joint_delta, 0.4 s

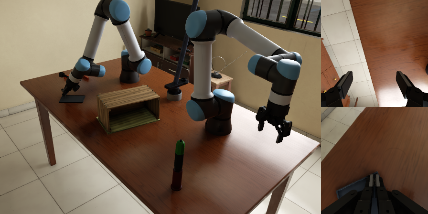R joints -3 25 131 175 121 -125, 564 -437 792, 26 -53 -81, -90 -44 1, 3. L joints -78 -10 112 102 90 -90, 275 794 1021, -1 -1 -100, -21 -98 1, 84. Camera 1223 1163 1638, -60 -63 -49, -74 67 4

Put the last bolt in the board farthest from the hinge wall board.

R512497505495504514497 L501499502503502501500
